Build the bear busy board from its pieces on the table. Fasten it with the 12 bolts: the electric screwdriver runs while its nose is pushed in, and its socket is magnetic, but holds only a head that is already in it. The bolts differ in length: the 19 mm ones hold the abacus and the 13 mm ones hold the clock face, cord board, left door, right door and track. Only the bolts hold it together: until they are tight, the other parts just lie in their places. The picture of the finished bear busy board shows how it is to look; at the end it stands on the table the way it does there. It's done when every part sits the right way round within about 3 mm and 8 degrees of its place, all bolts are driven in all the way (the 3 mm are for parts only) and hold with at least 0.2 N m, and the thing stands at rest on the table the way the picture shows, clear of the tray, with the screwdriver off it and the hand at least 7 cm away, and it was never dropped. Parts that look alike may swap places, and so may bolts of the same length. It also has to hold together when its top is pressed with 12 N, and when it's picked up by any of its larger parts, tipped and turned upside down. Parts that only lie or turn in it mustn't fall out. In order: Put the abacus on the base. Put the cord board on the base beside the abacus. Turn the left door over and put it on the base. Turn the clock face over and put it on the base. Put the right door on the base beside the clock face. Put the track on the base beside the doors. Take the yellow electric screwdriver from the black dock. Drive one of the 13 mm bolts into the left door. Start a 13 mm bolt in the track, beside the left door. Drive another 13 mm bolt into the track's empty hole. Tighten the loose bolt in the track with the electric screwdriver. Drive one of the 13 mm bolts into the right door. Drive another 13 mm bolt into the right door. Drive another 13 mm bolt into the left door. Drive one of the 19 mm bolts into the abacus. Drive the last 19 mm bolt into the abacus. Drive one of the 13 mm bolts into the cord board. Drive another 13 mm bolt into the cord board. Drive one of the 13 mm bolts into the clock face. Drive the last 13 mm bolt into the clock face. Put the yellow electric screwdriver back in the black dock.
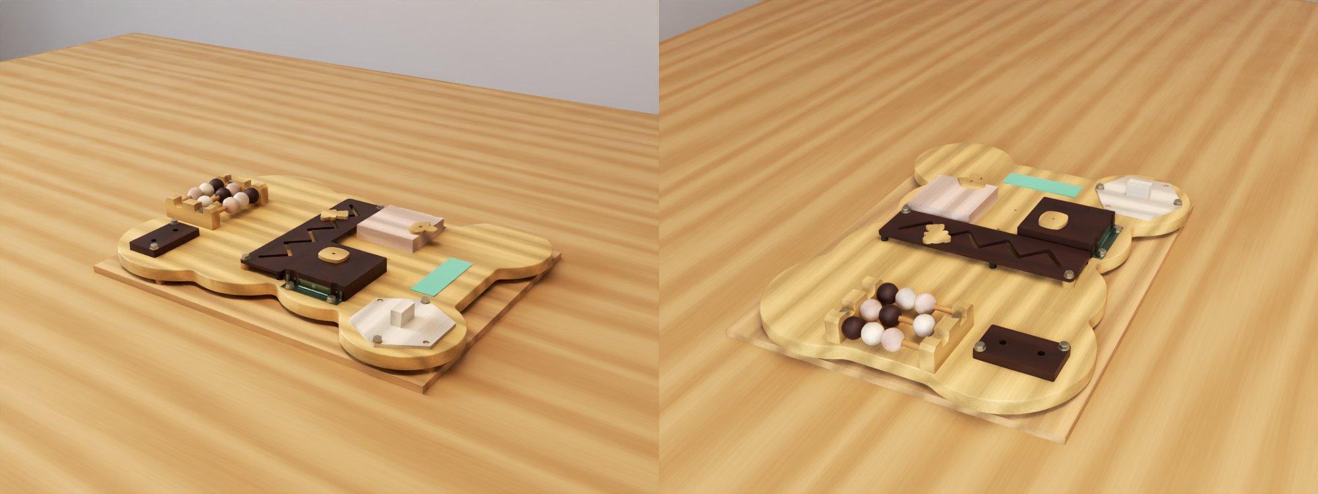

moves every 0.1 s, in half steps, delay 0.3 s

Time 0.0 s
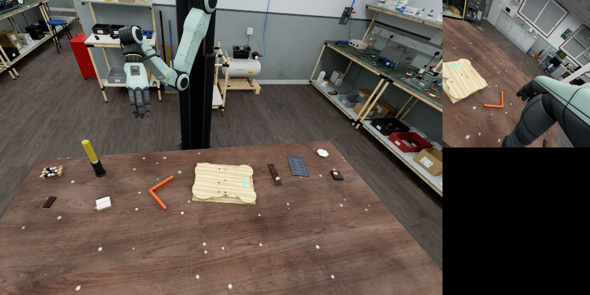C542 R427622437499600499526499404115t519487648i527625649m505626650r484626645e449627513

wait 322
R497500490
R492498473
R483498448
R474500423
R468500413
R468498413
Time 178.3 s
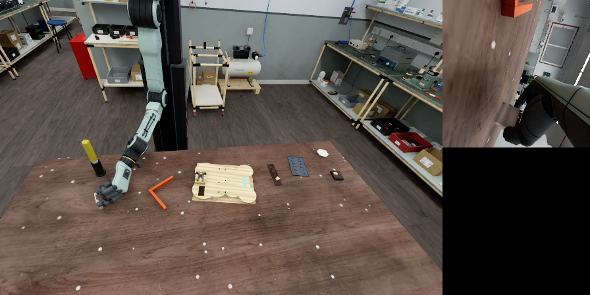C542 R387696367421540453551500414031t521519649i519586650m508553582r486550574e421652503

Rt500499500i500501500
hold
Rt500499500i500501500
Rt500499500i500501500
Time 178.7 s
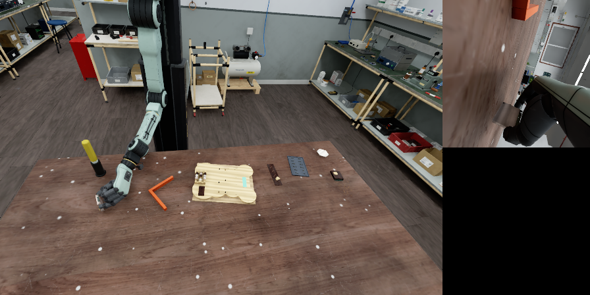C542 R387698368421540453551500414032t521519649i519587650m508553582r486550574e421652503

Rt500496500i500503500
Ri500507500m500500503r500499502
Rt499498500m500499505r500499504
Rt499501500m500499505r500499505
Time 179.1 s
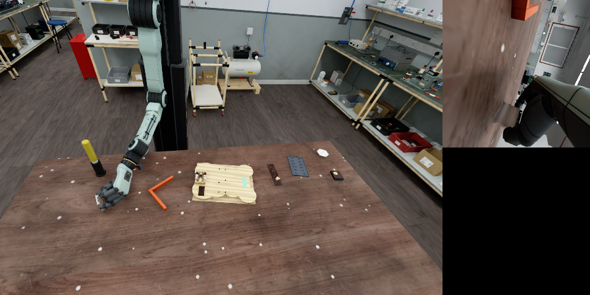C542 R388698367421540453551500414034t521517649i519588650m508553582r486550574e421652503

R497500499i500502500m499500504
R497498499503500494500r500500502
R496498497508500486500
R495496498511500483500m500500501r500500501
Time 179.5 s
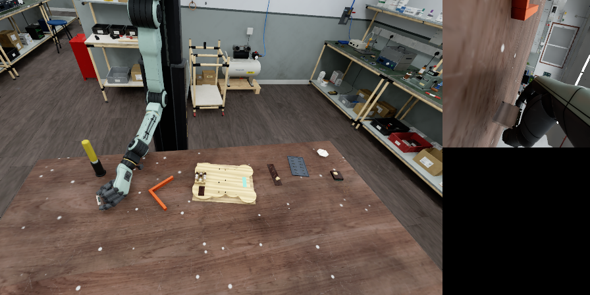C542 R387698367421540453551500414039t520515649i519595650m508552587r486548578e421652503

R495494498512500480500
R495494496513500479500
R494494494513500477500
R494494494513500474500
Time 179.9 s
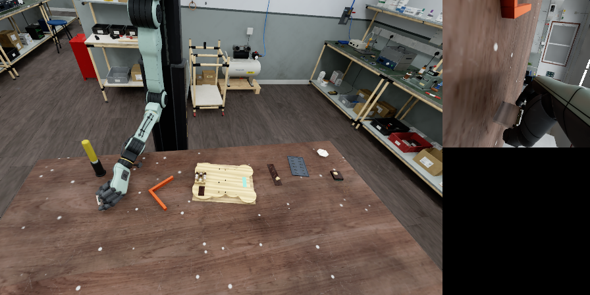C542 R387698367426551456551500414039t520516649i519596650m508552589r486548579e421652501

R493496495515500473500
R494496497516500475500
R495496498509500484500
R497498499503502494500
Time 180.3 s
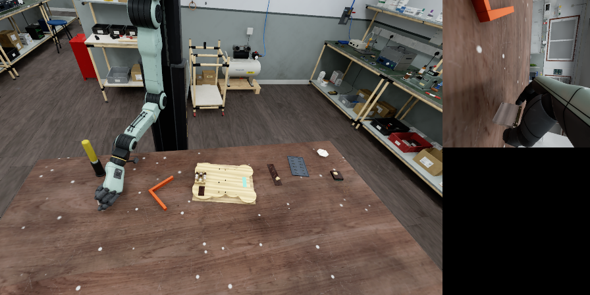C542 R386698366437567462551500414039t520516649i519596650m508552589r486548580e419652496

hold
hold
hold
Rt500503499i500497500
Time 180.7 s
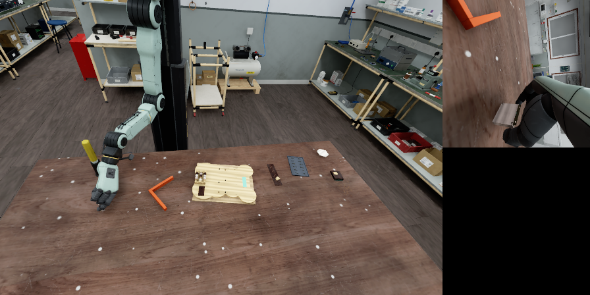C542 R385698366444576467551500414039t520516649i519596650m508552589r486548580e418652493

Rt500505499i500495500
Rt500505500i500495500
Rt500504500i500495500
Rt500503500i500495500
Rt500499500i500499500
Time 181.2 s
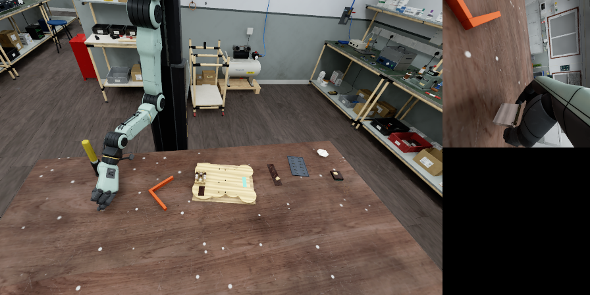C542 R385698366443576467551500414034t520519648i519592650m508552589r486548580e418652493

Rt500502500i500497500m500500499r500500499
Rt500503500m500500497r500500497
Rt500504500i500496500m500500496r500500496
Rt500505499i500496499m500500496
Ri500495499m500500497r500501497
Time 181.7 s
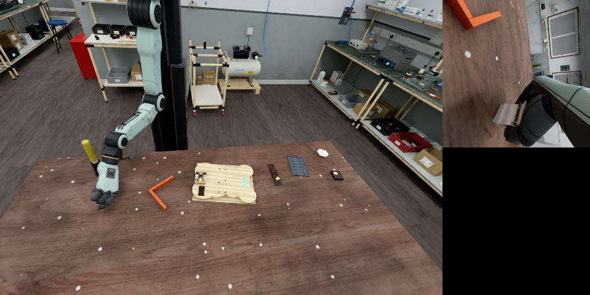C542 R385698366443576467551500414031t519521649i519590650m508552588r486548579e418652493

Rm500500497
Rt500504500r500501498
hold
R500498500
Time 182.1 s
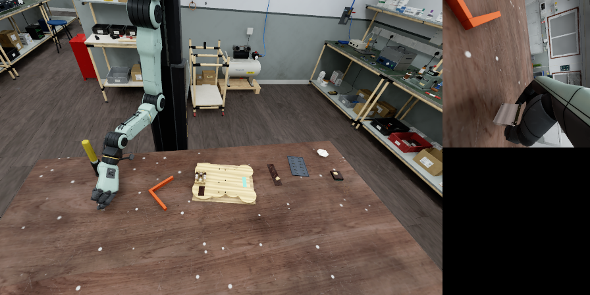C542 R385698366443576467551500414030t520522648i519589650m508552584r486549574e418652493

R503494501497500504500
R505492502495500507500
R506496503494500510500
R507502505492500514500
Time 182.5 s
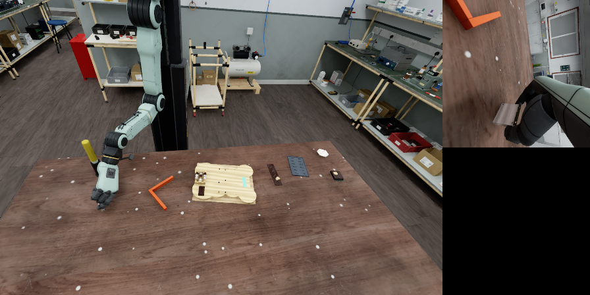C542 R385697366443575466550500414030t519522649i519589650m508552582r486550573e419652494

R507504505491500516500
R507504505491500516500
R507506505491500516500
R509506504493498516500
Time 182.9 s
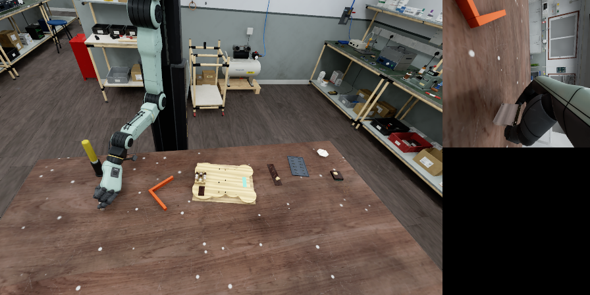C542 R386697367436567462550500414030t519522649i519589650m508552582r486550573e420652498

R510504506492500514500
R508504507490500515500
R507504505491500516500
R509504504492500514500
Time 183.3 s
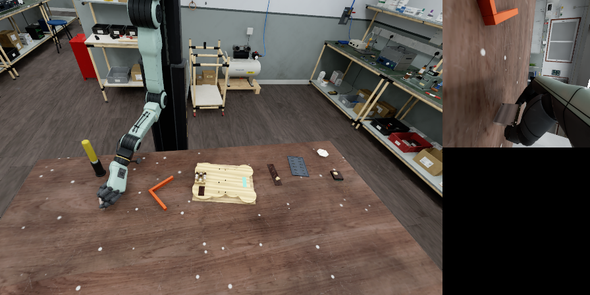C542 R388697368428556458551500414030t519522649i519589650m508552582r486550573e421652501

R513506507492500511500
R516508509496498509500
R520506512497498506500i501496500
R522504515
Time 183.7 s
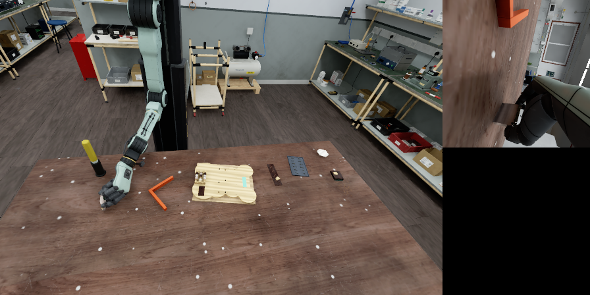C542 R390698369423545455551500414030t519522649i519589650m508552582r486550573e421652504

R525508516
R524512514
R521516513
R520518512502500499500
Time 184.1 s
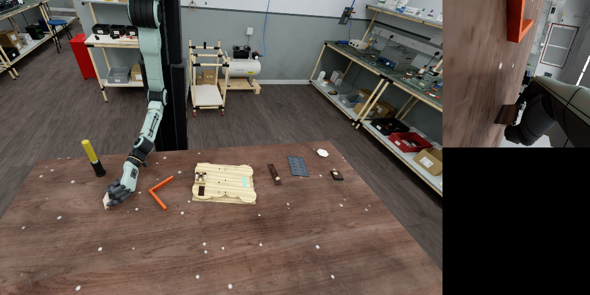C542 R395699372422542453551500414030t519522649i520589650m508552582r486550573e421652507

R516520509504500495500
R510518506506500490500
R506514503507500487500
R504510503506500490500t500503500i500497500
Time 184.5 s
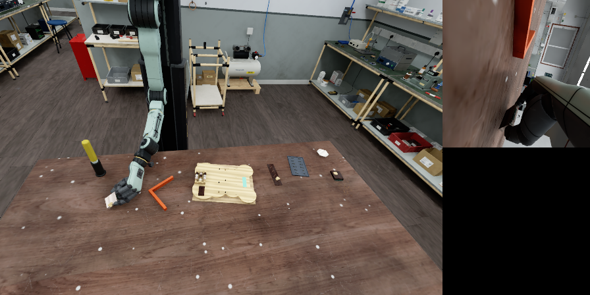C542 R400703375423544454551501414029t519522649i520589650m508552582r486550573e420652509

R501506502503500494500t500501500i500499500
Rt500499500i500501500
hold
Rt500499500i500501500
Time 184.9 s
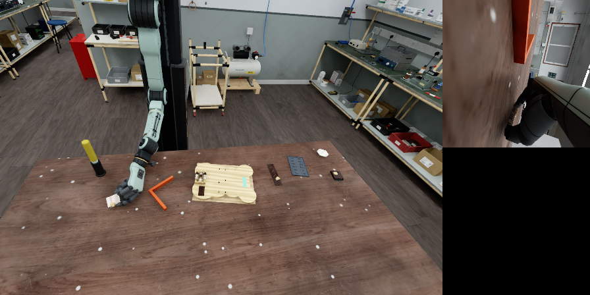C542 R401706376426551456551500414030t519522649i519589650m508552582r486550573e421652508

Rt500498500i500501500
Rt500496500i500504500
Rt500495500i500505500m500500502r500499502
Rt500497500m500500505r500499504
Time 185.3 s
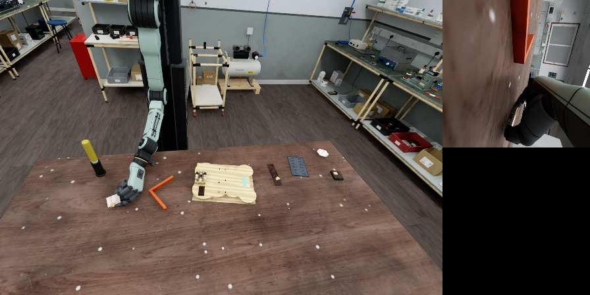C542 R401706376426552456551500414032t519520649i519591650m508552582r486550573e421652508

Rm500500505r500499505
Rm500500504
Rr500500502
Rm500500502r500500501
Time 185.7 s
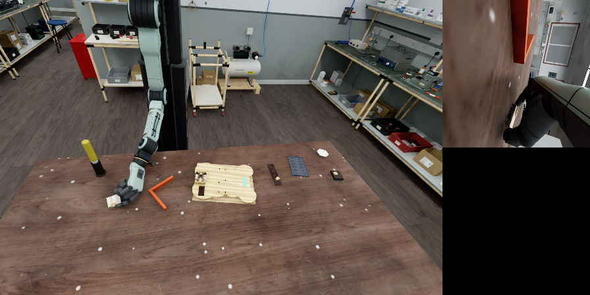C542 R400706376426552456551500414038t519516649i519595650m508552587r486549577e421652508

Rr500500501
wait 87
R500500500501500497500
R499496498505500493500
R496494497508502489500
R497492499508500486500
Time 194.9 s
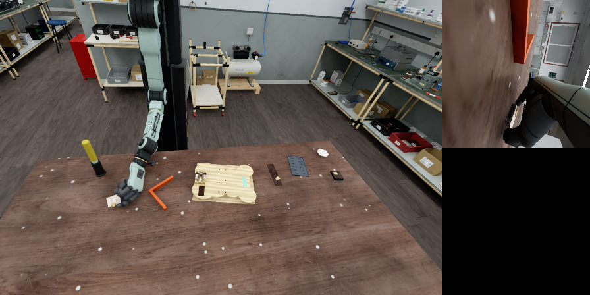C542 R401706376427552456551500414039t519516649i519595650m508552590r486548580e421652509

R500490500508500486500
R499490498508500486500
R498492496507500484500
R496490497507500484500
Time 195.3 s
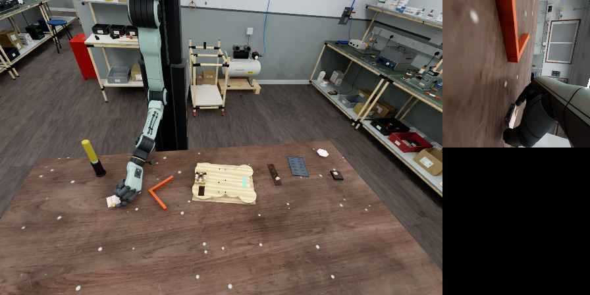C542 R400705376431560460551500414039t519516649i519595650m508552590r486548580e421652508

R497490499508500486500
R497488499508500486500
R497488499510500485500
R498484496508500486500
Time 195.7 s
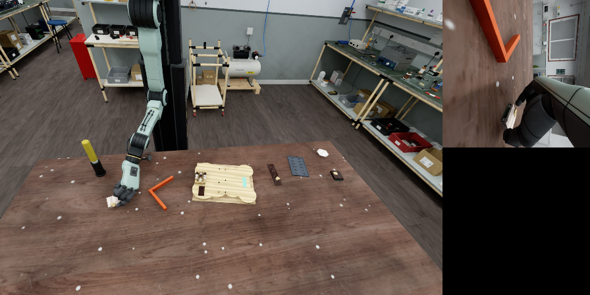C542 R400703375439570463551500414039t519516649i519595650m508552590r486548580e421652505

R498482496508502486500
R496480497510502485500
R496480497508500486500
R499482498507500487500
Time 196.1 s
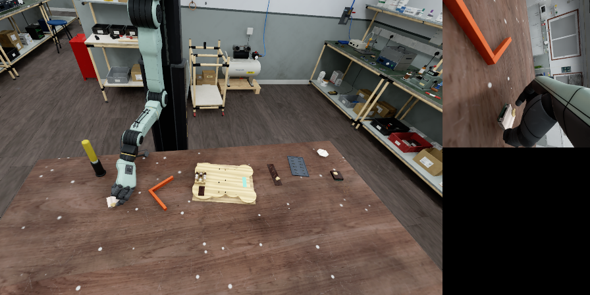C542 R400701375447578468551500414039t519516649i519595650m508552590r486548580e421652502

R497488499504500491500
R499494498503500496500
hold
hold
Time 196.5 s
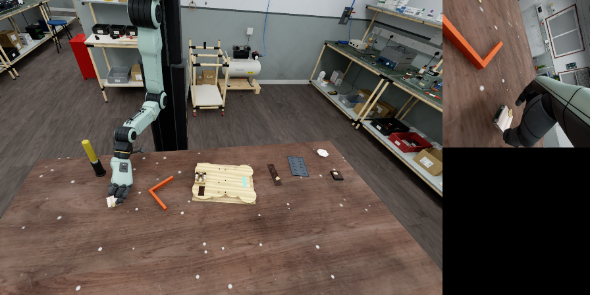C542 R400697375455585473551500414039t519516649i519596650m508552590r486548580e420652498

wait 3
Ri500502500m500500501
Rt500493501i502509501m499501513
Rt500483501i505518501m498514538
Rt500476499i506524499m499549554
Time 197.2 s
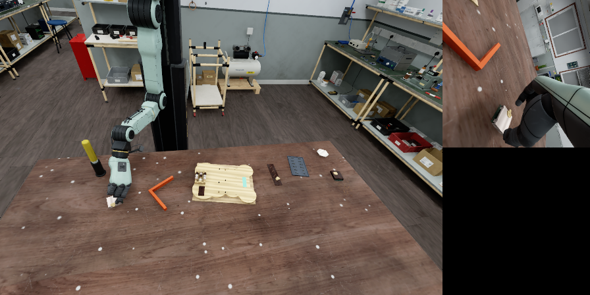C542 R400697375456586474551500414039t519516649i519596650m508552590r486548580e420652498

Rt501481498i507516499m501563544
Rt500487498i507509499m502551519
Ri505504499m502530503
Ri502503499m501514499
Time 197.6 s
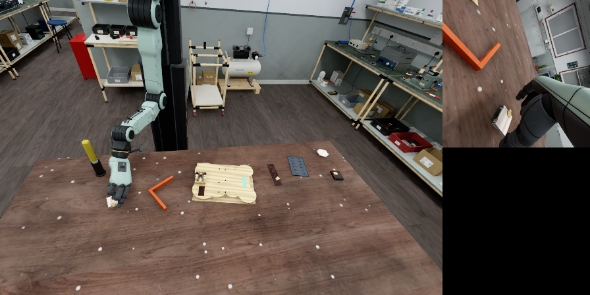C542 R400697375456586474551500414096t519493649i526621650m506595647r486548580e420652498

hold
hold
R500500500499502498500t500507501i500498500m500497500
R498500501498508496500t500510501i500494500m500493500
